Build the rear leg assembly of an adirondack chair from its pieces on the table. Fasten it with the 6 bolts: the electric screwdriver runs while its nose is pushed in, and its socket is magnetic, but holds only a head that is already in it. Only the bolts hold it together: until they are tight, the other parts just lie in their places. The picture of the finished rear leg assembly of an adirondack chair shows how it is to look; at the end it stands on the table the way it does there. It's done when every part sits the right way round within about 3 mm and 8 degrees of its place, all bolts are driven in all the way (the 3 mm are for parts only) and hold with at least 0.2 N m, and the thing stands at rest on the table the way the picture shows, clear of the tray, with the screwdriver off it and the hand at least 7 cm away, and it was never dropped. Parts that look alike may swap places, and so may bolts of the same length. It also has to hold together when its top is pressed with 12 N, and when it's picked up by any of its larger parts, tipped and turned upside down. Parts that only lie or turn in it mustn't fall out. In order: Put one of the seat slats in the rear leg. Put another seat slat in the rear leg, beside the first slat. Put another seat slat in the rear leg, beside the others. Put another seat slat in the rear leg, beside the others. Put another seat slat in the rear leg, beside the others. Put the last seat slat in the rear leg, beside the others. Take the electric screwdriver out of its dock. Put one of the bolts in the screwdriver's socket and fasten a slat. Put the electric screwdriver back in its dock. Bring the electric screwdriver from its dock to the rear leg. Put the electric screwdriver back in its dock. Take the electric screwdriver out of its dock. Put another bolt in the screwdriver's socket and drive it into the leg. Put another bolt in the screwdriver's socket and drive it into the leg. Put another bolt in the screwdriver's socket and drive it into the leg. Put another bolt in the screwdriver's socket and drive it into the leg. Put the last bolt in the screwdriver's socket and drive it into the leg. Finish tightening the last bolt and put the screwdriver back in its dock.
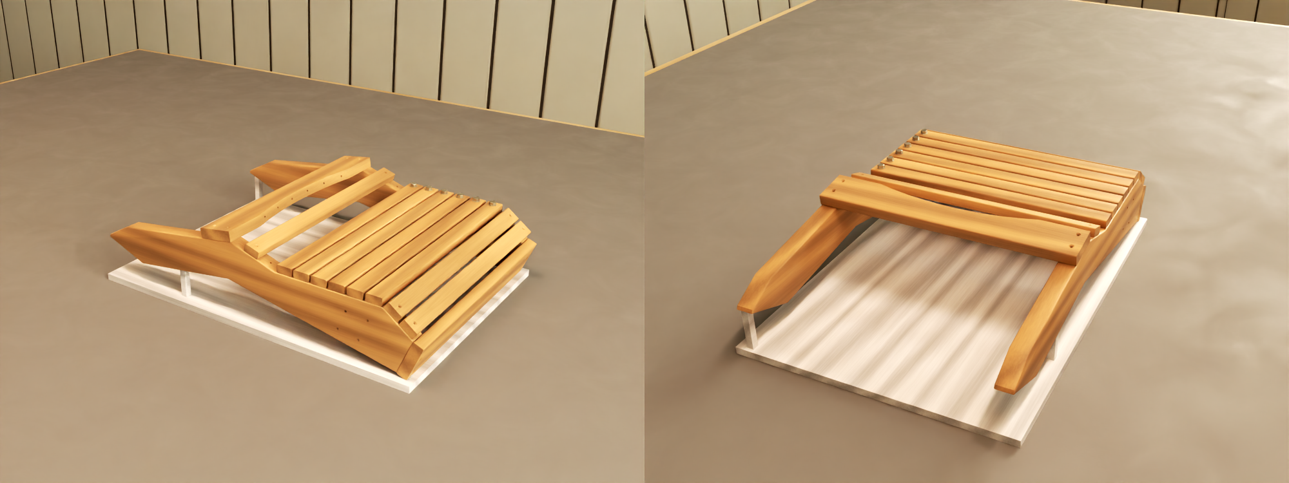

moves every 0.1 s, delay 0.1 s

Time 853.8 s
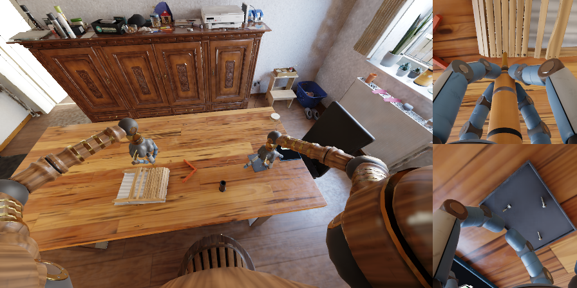C552 R586741396501600500470501595009t500486663i646500658m500514663r355500659e634622316 L400698375500600501433501426023t500521678i521500678m500478678r478500678e349609285

Lt498479487
Lt498479487
Lt498479488
Lt498479488
Lt498479487
Lt498479487
Lt498479487
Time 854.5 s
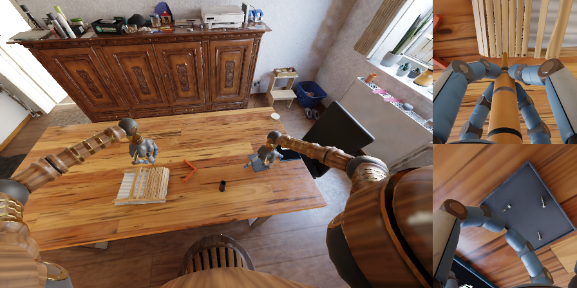C552 R586741396501600500470501595009t500486663i646500658m500514663r355500659e634622316 L400698375500600501433501426023t500521678i521500678m500478678r478500678e349609285

Lt498479487
Lt498479487
Lt498479487
Lt498479487
Lt498479487
Lt498479487
Lt498479488
Lt498479488
Lt498479487
Lt498479487
Lt498479487
Lt498479487
Lt498479487
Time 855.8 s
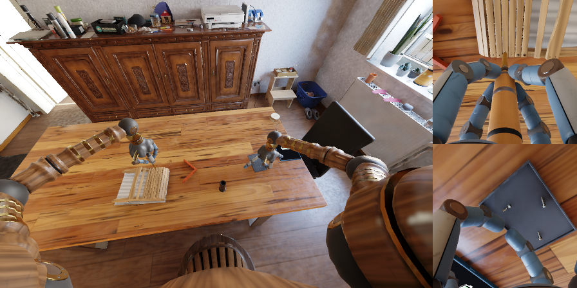C552 R586741396501600500470501595009t500486663i646500658m500514663r355500659e634622316 L400698375500600501433501426023t500521678i521500678m500478678r478500678e349609285

Lt498479487
Lt498479487
Lt498479487
Lt498479487
Lt498479487
Lt498479487
Lt498479487
Lt498479487
Lt498479487
Lt498479488
Lt498479488
Lt498479487
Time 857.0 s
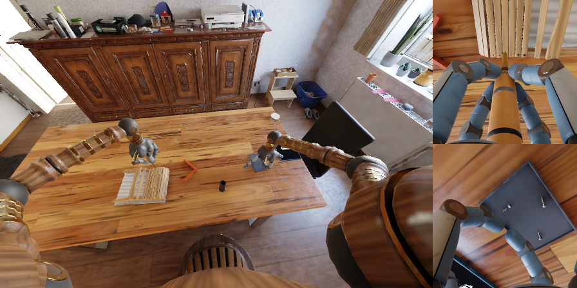C552 R586741396501600500470501595009t500486663i646500658m500514663r355500659e634622316 L400698375500600501433501426023t500520678i521500678m500478678r478500678e349609285

Lt498479487
Lt498479487
Lt498479487
Lt498479487
Lt498479487
Lt498479487
Lt498479487
Lt498479487
Lt498479487
Lt498479487
Lt498479487
Lt498479487
Lt498479487
Lt498479487
Lt498479487
Lt498479487
Lt498479487
Lt498479487
Lt498479487
Lt498479487
Lt498479487
Lt498479487
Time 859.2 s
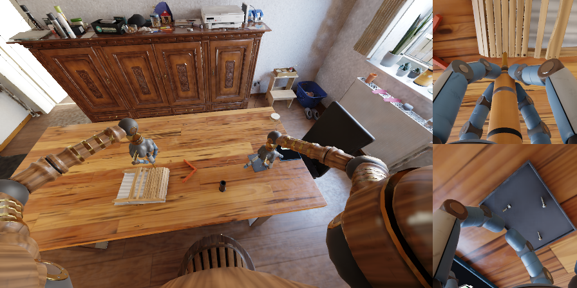C552 R586741396501600500470501595009t500486663i646500658m500514663r355500659e634622316 L400698375500600501433501426023t500520678i521500678m500478678r478500678e349609285

Lt498479487
Lt498479487
Lt498479487
Lt498479487
Lt498479487
Lt498479487
Lt498479487
Lt498479487
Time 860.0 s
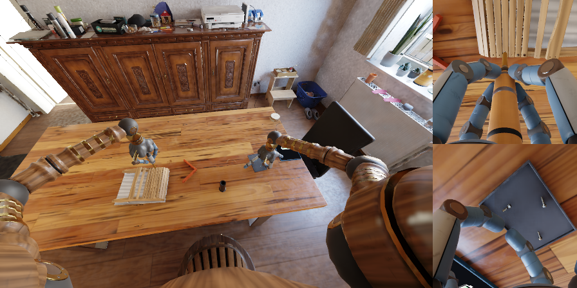C552 R586741396501600500470501595009t500486663i646500658m500514663r355500659e634622316 L400698375500600501433501426023t500520678i521500678m500478678r478500678e349609285

Lt498479487
L499498499t498479488
L496499501t498479488
L493500502t498479487
L492500503t498479487i472499483
L492500504t498479487
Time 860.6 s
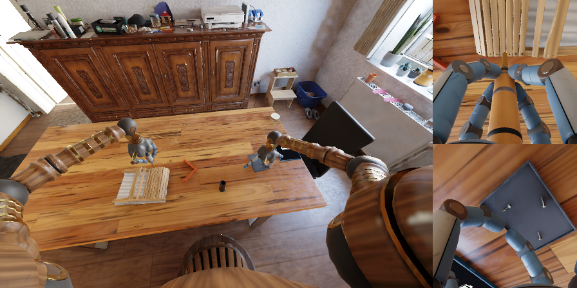C552 R586741396501600500470500595009t500486663i646500658m500514663r355500659e634622316 L397699376500600501433501426023t500520678i521500678m500478678r478500678e349609285

L493501504501500500500t498479487
L495502502t498479487
L498502500t498479487
L500502499t498479487
